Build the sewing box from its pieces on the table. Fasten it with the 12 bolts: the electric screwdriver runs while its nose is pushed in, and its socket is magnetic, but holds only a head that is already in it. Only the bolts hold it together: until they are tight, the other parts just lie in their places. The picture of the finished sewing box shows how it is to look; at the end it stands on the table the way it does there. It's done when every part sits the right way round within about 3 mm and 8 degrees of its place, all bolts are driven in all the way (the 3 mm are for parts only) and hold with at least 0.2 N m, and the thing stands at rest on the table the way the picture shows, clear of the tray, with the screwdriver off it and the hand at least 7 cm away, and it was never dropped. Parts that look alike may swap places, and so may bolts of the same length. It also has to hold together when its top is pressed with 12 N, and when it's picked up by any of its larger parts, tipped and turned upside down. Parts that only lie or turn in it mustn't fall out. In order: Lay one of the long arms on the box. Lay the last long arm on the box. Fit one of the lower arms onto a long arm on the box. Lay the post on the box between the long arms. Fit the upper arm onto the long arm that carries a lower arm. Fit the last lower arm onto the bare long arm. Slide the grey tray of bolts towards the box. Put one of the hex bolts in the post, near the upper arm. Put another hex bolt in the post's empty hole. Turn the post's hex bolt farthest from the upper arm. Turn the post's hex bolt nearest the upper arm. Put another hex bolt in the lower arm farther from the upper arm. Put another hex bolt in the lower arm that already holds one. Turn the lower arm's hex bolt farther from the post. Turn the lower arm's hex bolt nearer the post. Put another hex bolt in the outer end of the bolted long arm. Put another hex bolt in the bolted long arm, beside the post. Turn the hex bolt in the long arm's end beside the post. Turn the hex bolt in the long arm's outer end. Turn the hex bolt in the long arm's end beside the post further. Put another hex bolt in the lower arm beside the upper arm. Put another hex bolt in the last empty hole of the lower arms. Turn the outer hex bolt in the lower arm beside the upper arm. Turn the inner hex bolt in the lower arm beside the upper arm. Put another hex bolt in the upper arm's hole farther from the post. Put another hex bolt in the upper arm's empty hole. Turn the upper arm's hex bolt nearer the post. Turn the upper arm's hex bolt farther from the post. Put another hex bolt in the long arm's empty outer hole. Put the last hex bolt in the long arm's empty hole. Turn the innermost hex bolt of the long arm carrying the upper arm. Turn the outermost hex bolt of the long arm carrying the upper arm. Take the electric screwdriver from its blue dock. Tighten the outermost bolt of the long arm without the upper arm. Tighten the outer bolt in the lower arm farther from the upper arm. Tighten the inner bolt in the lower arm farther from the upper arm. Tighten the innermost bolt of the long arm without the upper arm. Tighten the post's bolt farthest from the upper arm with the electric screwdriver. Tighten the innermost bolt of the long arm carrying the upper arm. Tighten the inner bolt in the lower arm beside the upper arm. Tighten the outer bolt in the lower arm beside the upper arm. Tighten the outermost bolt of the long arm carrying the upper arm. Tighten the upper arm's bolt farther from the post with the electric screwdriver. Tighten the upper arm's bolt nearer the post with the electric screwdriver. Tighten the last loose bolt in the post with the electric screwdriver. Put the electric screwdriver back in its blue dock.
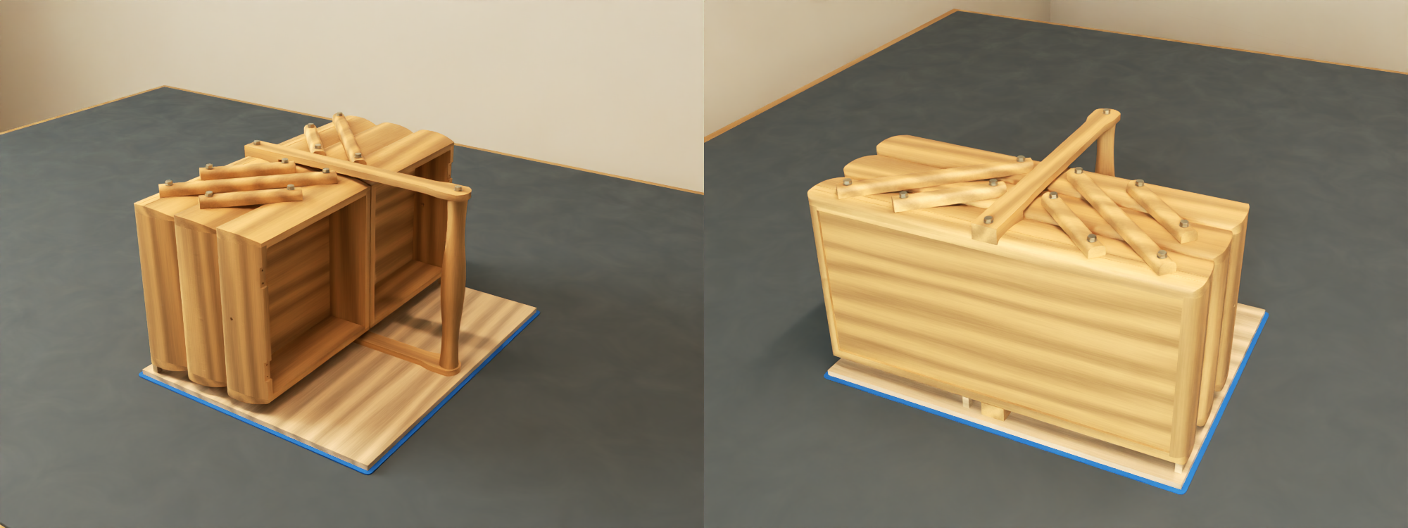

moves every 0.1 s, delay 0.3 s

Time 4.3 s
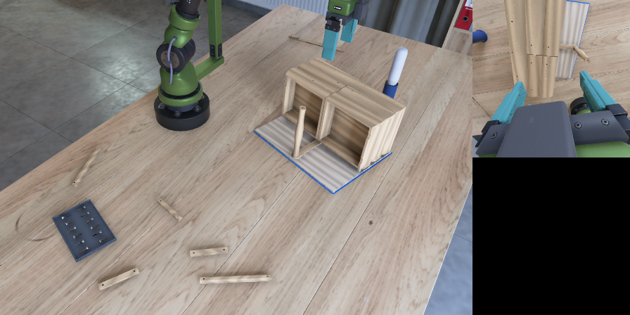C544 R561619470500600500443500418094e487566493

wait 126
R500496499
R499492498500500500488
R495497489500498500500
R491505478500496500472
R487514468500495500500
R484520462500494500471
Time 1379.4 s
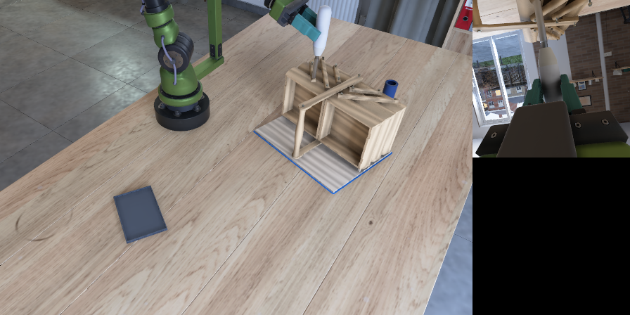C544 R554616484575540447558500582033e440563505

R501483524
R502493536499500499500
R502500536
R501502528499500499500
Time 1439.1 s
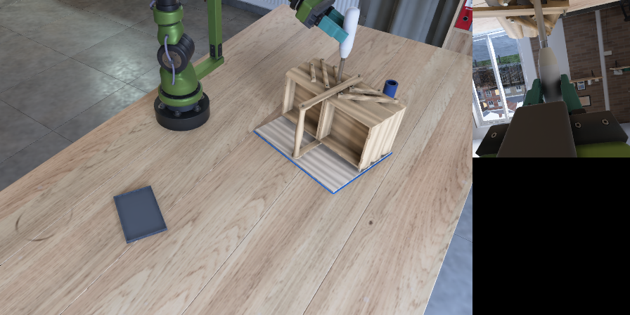C544 R570616482575539447558500582033e457561504

R528488507
R533496508
R529501508
R519504505
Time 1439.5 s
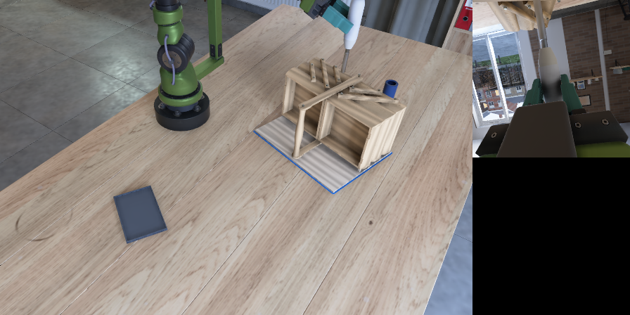C544 R574610483575540447558500581033e456561504

R509506502
R502504500
R500502500
hold
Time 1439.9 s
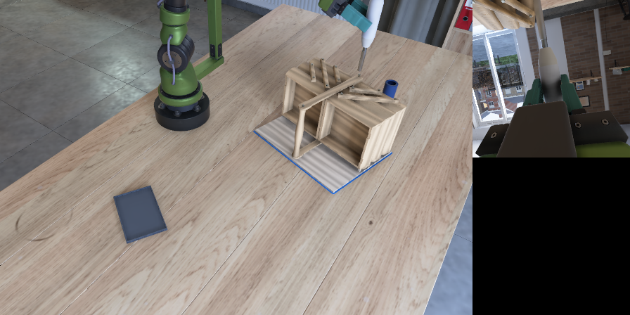C544 R584611485575540447558500581033e469561502

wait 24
R500501500
R500502500
R499503500
R499502500
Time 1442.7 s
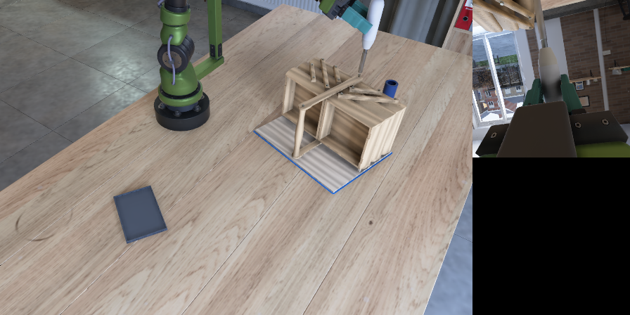C544 R584612485575539447558500582033e470561502

R500502500
hold
R499501501
R497501501
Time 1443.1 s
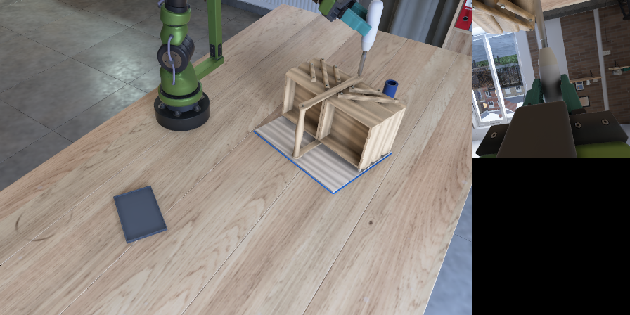C544 R584613485575539447558500582033e470562502

R497501500
R499501498
R500501497
R501501497
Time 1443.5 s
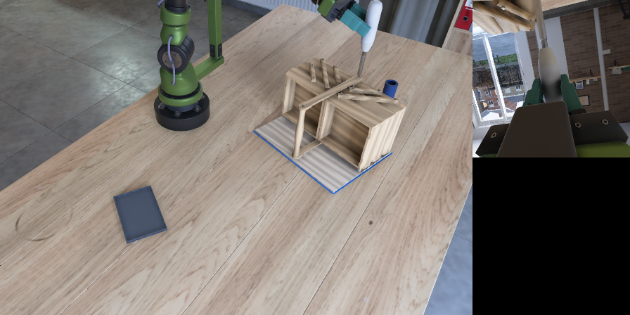C544 R584614486576538447558499582033e470562502

R502499498
R502499499
R502499501
R501499502
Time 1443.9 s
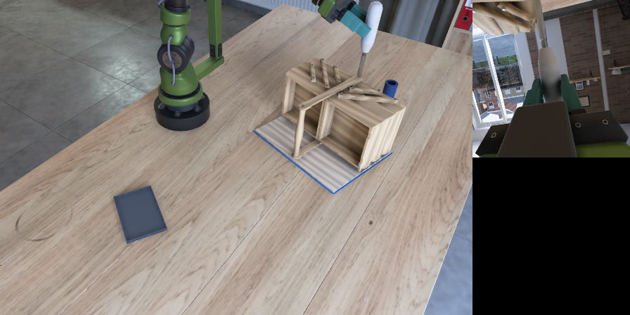C544 R584614485575540447558499582033e470562501

R500499503
R499499503
R498499502
R497499501
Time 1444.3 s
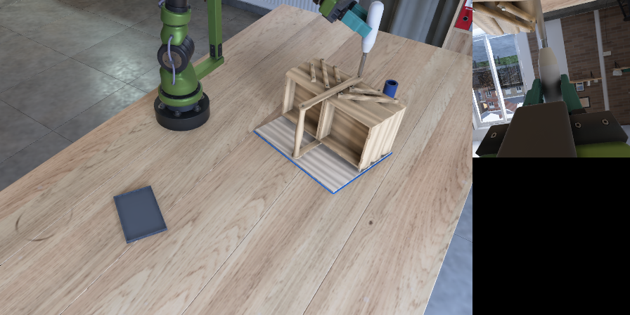C544 R584614485575540447558500581033e471562501

R499499500
R501500499
R501501499
R500502500
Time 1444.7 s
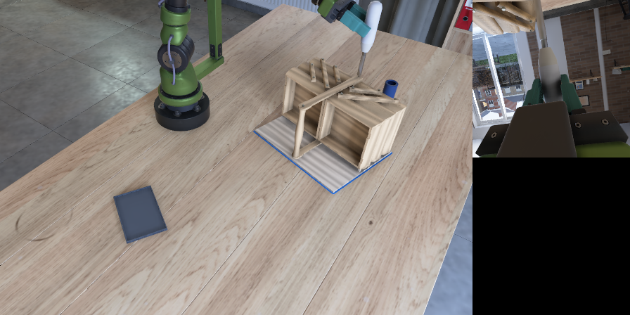C544 R584614486575538447558500582033e471562502

R500503500
R500504499
hold
R500504499
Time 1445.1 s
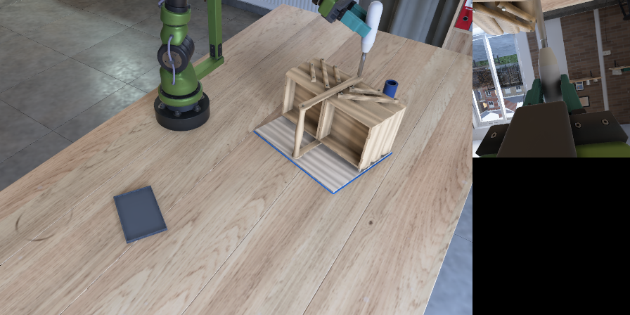C544 R584614485575539447558500581033e471562501

hold
hold
R500504499
hold
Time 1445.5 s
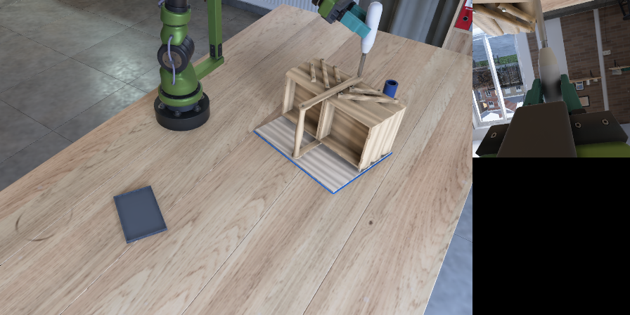C544 R584614485575539447558500582033e471562501

R500504499
hold
hold
hold
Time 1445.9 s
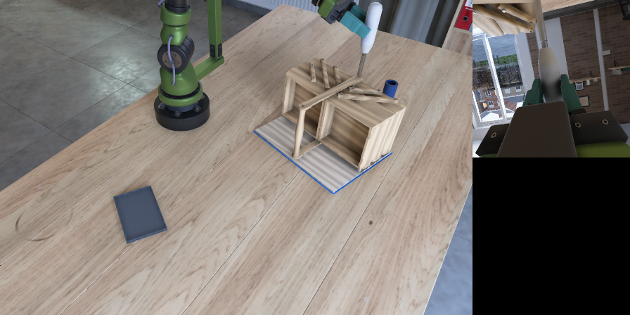C544 R584615485575539447558500582033e471562501

hold
hold
hold
hold
